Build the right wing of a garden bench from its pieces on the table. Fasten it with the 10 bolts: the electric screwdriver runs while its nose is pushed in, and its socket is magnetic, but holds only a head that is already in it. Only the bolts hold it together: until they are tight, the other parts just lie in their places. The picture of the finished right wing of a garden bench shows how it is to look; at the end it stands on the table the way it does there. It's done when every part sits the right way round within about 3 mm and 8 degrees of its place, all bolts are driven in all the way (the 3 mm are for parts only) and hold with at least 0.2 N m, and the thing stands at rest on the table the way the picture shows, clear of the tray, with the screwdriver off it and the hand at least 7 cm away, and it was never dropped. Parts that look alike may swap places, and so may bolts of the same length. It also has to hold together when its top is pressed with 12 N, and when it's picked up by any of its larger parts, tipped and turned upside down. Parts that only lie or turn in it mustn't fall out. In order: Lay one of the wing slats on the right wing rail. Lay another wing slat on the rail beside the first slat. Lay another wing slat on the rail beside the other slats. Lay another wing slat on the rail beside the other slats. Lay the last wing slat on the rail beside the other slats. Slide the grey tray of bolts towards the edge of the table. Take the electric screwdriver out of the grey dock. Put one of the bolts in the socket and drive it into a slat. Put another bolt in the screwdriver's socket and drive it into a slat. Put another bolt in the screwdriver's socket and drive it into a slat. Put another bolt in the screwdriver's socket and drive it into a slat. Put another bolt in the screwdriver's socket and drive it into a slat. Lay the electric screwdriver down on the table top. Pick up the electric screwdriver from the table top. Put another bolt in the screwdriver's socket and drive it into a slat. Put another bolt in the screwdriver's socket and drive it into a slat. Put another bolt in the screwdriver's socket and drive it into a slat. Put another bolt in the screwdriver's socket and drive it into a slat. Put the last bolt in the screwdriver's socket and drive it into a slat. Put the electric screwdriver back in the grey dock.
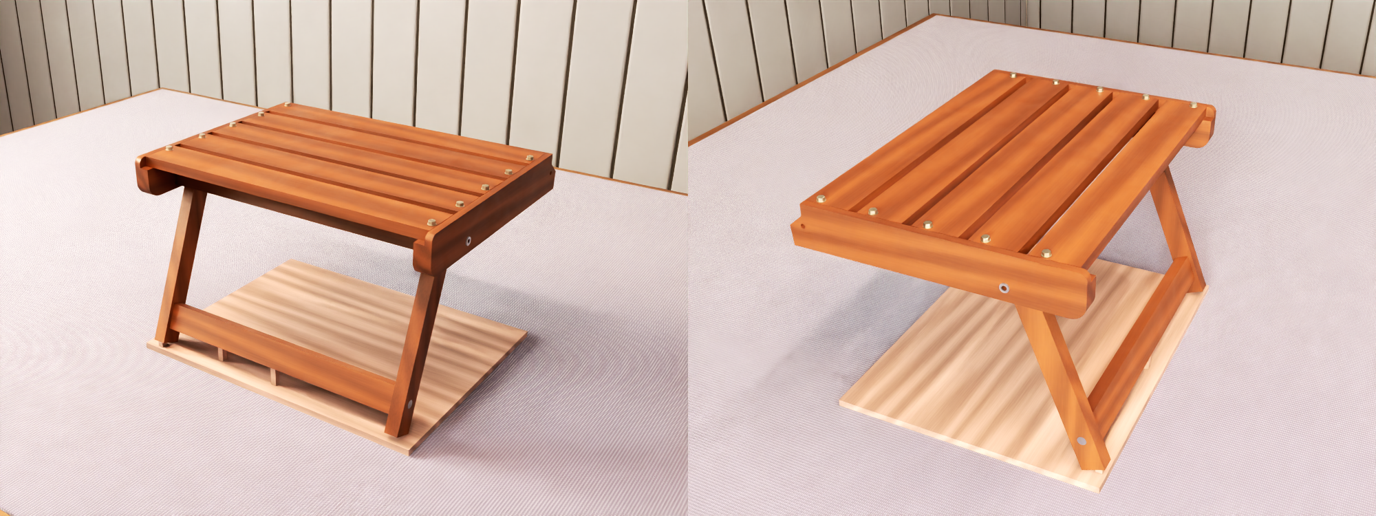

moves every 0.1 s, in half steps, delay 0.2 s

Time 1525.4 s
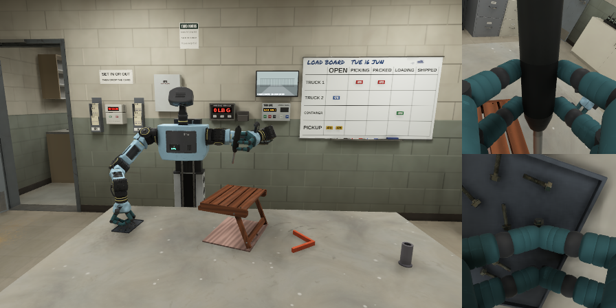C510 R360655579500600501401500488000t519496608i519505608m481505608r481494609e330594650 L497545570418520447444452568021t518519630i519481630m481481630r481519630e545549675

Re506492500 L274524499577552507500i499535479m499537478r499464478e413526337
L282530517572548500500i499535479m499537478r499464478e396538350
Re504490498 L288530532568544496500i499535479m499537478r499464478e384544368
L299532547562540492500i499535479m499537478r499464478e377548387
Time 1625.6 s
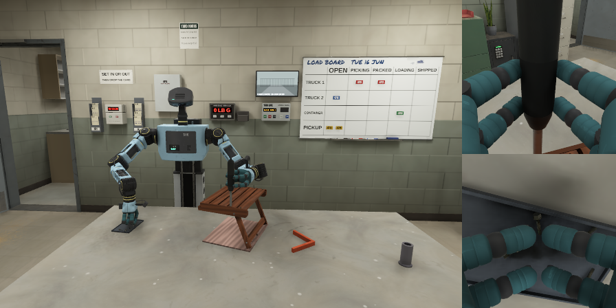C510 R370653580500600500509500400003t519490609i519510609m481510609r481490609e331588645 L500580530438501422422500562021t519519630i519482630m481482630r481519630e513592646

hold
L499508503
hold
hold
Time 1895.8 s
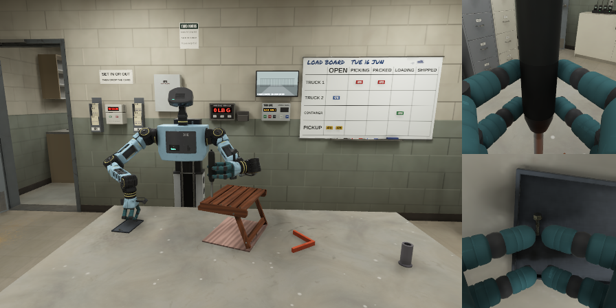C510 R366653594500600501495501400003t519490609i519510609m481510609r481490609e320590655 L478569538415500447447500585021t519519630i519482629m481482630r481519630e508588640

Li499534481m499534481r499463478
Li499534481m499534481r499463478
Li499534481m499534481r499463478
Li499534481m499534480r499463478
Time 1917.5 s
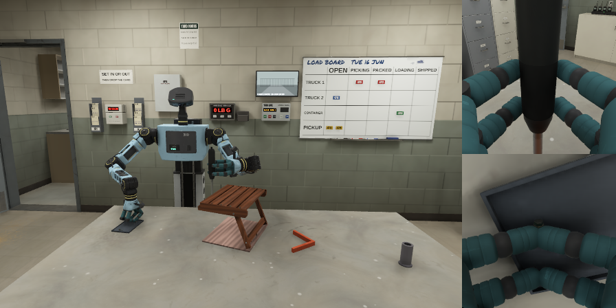C510 R367657594500600500454500411000t519495608i519505608m481506608r481495607e321593657 L479569538415500447447500585021t519519630i519481630m481481630r481519630e508588639

R497496503 Li499534481m499535480r499464478
R497492503 Li499534481m499535480r499464478
R497490503m500496497r500504498 Li499534481m499535480r499464478
R499488503t500502498i500497498m500495496 Li499534481m499535480r499464478
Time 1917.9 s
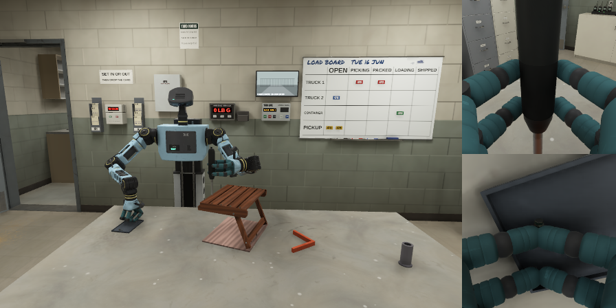C510 R366656594500600500454500411000t519495608i519505608m481506609r481494608e321593657 L478569538415500447447500585021t519519630i519481630m481481630r481519630e508588640

R499488503t500503498i500496497m500494496r500505497 Li499534481m499535480r499464478
Ri500495497m500493496r500506497 Li499534481m499535480r499464478
Rm500493495r500506496 Li499534481m499535480r499464478
Rt500504497i500494496m500492495 Li499534481m499535480r499464478
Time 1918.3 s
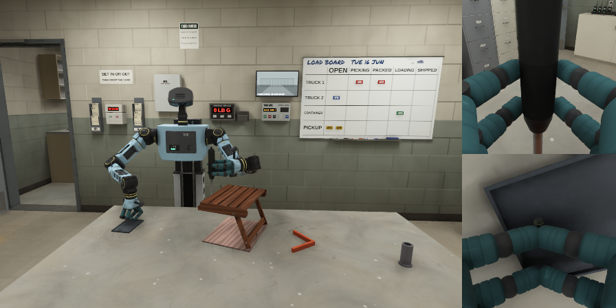C510 R366654595500600500454500411000t519495608i519505608m481506609r481495608e321592657 L478569538415500447447500585021t519519630i519481630m481481630r481519630e508588640

Li499534481m499535480r499464478
Li499534481m499535480r499464478
Li499534481m499535480r499464478
Ri500495496 Li499534481m499535480r499464478
Li499534481m499535480r499464478
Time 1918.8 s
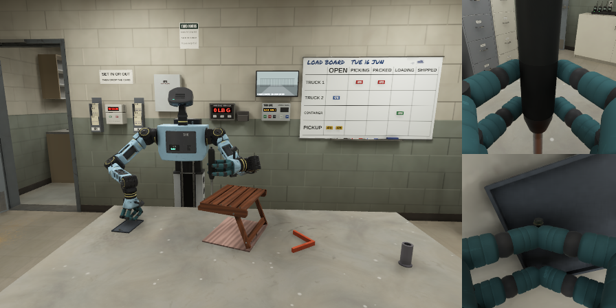C510 R366654595500600500454500411000t519495608i519504608m481506609r481495608e321592657 L478569538415500447447500585021t519519630i519481630m481481630r481519630e508588640

Li499534481m499535480r499464478
Li499534481m499535480r499464478
Li499534481m499535480r499464478
Li499534481m499535480r499464478
Li499534481m499535480r499464478
Li499534481m499535480r499464478
Li499534481m499535480r499464478
Li499534481m499535480r499464478
Li499534481m499535480r499464478
Li499534481m499535480r499464478
Li499534481m499535480r499464478
Li499534481m499535480r499464478
Li499534481m499535480r499464478
Li499534481m499535480r499464478
Li499534481m499535480r499464478
Li499534481m499535480r499464478
Li499534481m499535480r499464478
Li499534481m499535480r499464478
Li499534481m499535480r499464478
Li499534481m499535480r499464478
Li499534481m499535480r499464478
Li499534481m499535480r499464478
Li499534481m499535480r499464478
Li499534481m499535480r499464478
Li499534481m499535480r499464478
Li499534481m499535480r499464478
R501498502 Li499534481m499535480r499464478
R501494502 L490496508502500499500i499534481m499535480r499464478
R499488503t500503498 L479496513506500500500i499534481m499535480r499464478
R499478503 L460496523514500503500i499534481m499535480r499464478
R500468504500502500500 L440496534521498504500i499534481m499535480r499464478
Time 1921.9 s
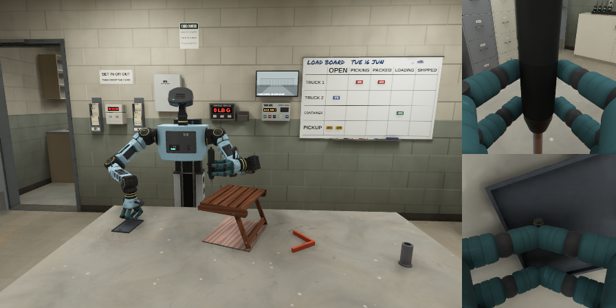C510 R366654595500600500454500411000t519495608i519504608m481506609r481495608e321592657 L478569538415501447447500585021t519519630i519481630m481481630r481519630e508588640

R500460506500508500500 L417496545528498506500i499534481m499535480r499464478
R501458508500514500500 L401496554535500507500i499534481m499535480r499464478
R503464512500522500500 L393496560538500508500i499534481m499535480r499464478
R504472516500532500500 L390496563540500507500i499534481m499535480r499464478
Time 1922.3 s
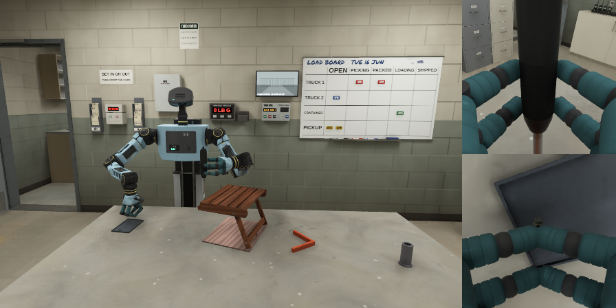C510 R366649595500600500452500413000t519495608i519504608m481506609r481495608e320591657 L467569544416506447446487583021t519519630i519481630m481481630r481519630e508593644

R505478517500538500500 L388496564540500507500i499534481m499535480r499464478
R507482521500544500500i500496498m500494496r500505497 L388496564540498507500i499534481m499535480r499464478
R507484523502546499500t500501499i500498498m500496497r500504498 L389496561540496507500i499534481m499535480r499464478
R507484523502546499500 L389494561540496507500i499534481m499535480r499464478
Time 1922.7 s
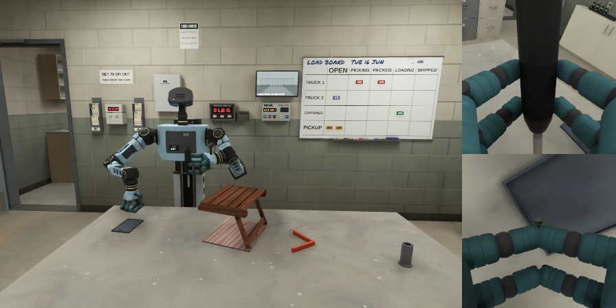C510 R367644598500600500434500425000t519496608i519504608m481506609r481495608e319591658 L446569555416516448447463576021t519519630i519481630m481481630r481519630e508597648

R508484520502544499500e499502503 L391494561540496507500i499534481m499535480r499464478
R509486516500540500500t500502499 L390498559540494507500i499534481m499535480r499464478
R509488507500532500500 L398510551539494505500i499534480m499535479r499464478
R511492500500524500500 L409526542541492505500i499534481m499535480r499464478
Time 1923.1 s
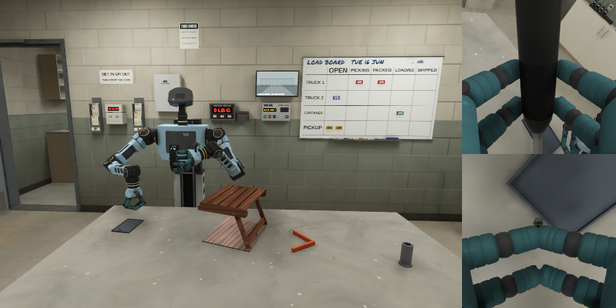C510 R369641601500600500416500445000t519496608i519504608m481506610r481495609e318592659 L427569565417524450446444563021t519519630i519481630m481481630r481519630e505598647

R510494494500514500500 L424550525539492505500i499534481m499535480r499464478
R508496492500508500500i500497498 L437570509539490505500i499534481m499535480r499464478
L448592494539488505500i499535480m499535479r499464478
R502498499 L457604485539488505500i499535480m499535479r499464478
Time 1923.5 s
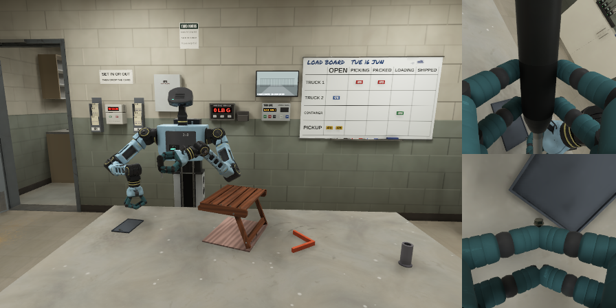C510 R370640600500600500411501455000t519496608i519504608m481506610r481495609e320593658 L412576569418533453446429545021t519519630i519481630m481481630r481519630e497600645

L460612482539488505500i499534480m499535479r499464478
L463614479538486504500i499534481m499535480r499464478
L463614479538486504500i499534481m499535480r499464478
L464614480538484502500i499534480m499535479r499464478
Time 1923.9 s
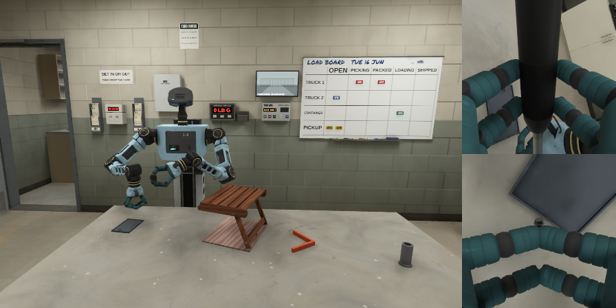C510 R370640600500600500410501455000t519496608i519504608m481506610r481495609e320593658 L405595566420541456446419523021t519519630i519481630m481481630r481519630e490604647

L464614482538482502500i499535480m499535479r499464478
L464616482538482502500i498535480m499535479r499464478
L465612484536482502500i498535480m499535479r499464478
L468608485535482501500i498534480m499535479r499464478
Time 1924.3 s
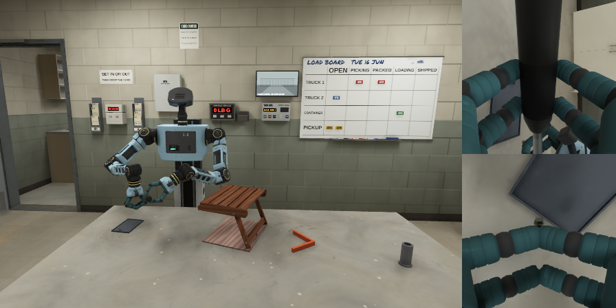C510 R370640600500600500410500455000t519496608i519504608m481506610r481495609e320593658 L398615562423549459446416499021t519519630i519481630m481481630r481519630e481606647

L470594495529484501500i498534480m499535479r499464478
L470578506524488501500i498535480m499535479r499464478e466494497
L475554519515492500500i498535480m498535479r499464478
L480534526509494501500i498535480m498535479r499464478
